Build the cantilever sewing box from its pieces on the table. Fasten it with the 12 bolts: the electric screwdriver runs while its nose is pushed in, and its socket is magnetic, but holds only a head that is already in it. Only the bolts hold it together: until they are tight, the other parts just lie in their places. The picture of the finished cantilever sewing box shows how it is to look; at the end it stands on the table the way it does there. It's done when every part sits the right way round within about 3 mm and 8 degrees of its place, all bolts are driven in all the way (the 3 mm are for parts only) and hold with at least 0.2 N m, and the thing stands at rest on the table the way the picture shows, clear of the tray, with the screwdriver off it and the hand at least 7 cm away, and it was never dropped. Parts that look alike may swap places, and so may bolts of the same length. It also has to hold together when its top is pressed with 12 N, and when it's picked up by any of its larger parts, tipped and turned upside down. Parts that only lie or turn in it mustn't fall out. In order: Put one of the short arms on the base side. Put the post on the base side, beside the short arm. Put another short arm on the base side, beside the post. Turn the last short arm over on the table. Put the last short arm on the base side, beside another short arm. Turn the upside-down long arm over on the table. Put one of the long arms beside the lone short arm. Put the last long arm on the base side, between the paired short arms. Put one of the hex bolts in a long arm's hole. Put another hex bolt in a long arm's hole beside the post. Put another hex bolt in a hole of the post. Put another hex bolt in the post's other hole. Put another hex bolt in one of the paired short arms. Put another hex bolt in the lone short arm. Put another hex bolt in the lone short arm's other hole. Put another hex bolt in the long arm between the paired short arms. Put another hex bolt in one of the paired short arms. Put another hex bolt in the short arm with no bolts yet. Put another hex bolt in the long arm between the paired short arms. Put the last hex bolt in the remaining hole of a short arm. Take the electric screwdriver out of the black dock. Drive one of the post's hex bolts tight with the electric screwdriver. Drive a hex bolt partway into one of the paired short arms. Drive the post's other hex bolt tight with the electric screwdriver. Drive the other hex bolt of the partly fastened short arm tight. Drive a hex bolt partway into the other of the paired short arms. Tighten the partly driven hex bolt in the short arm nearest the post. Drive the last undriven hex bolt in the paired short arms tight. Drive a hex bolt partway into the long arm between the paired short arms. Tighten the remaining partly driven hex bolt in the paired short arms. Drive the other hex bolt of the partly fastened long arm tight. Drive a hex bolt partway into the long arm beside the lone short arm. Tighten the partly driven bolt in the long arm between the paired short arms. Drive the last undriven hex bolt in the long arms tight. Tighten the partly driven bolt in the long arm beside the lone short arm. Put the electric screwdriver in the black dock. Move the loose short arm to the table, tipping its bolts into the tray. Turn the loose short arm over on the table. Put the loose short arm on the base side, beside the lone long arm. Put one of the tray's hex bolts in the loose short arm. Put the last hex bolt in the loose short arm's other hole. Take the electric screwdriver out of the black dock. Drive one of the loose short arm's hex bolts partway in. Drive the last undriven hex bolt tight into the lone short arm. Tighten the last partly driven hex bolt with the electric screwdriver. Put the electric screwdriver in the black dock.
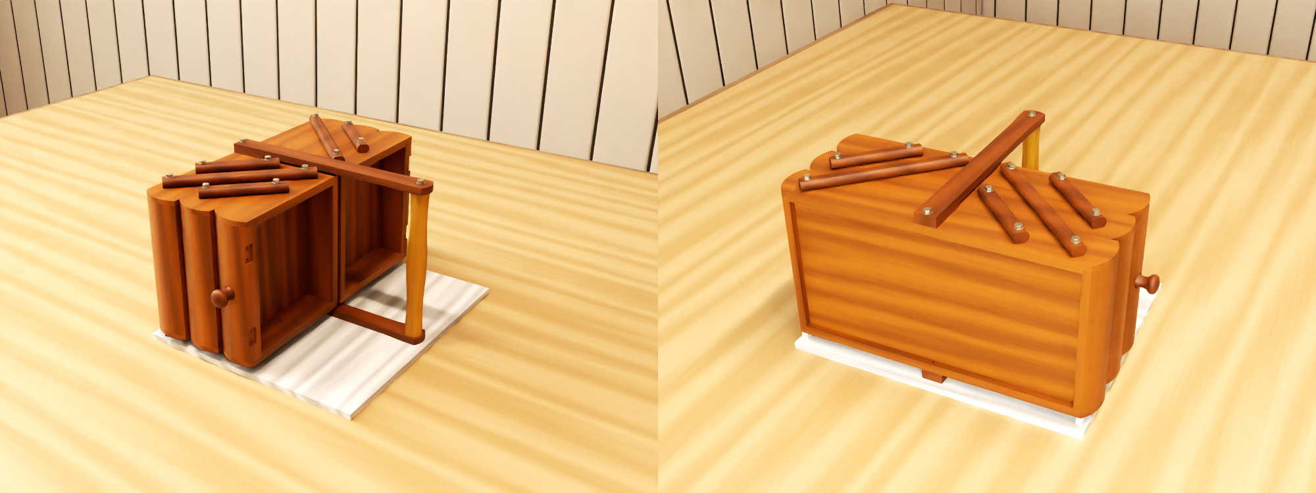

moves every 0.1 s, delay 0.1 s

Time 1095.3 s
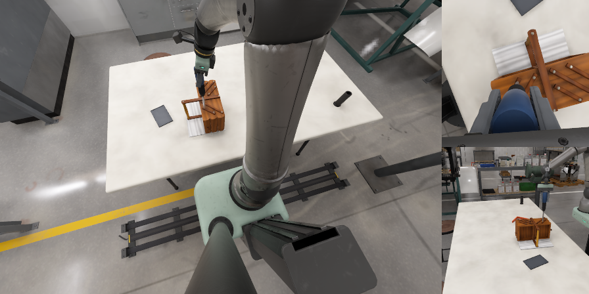C566 R476613377474597499499501600034e517517300

hold
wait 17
R499499501
hold
hold
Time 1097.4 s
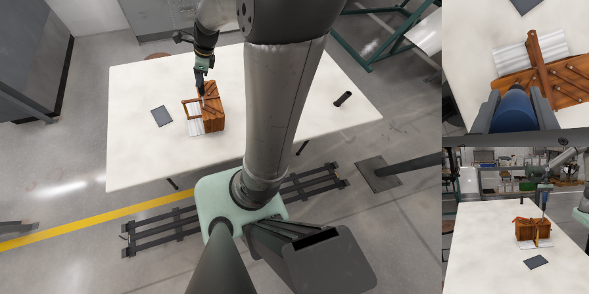C566 R476613378474597499499501600034e517517301

R500499500
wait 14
R501499499
hold
R501499499
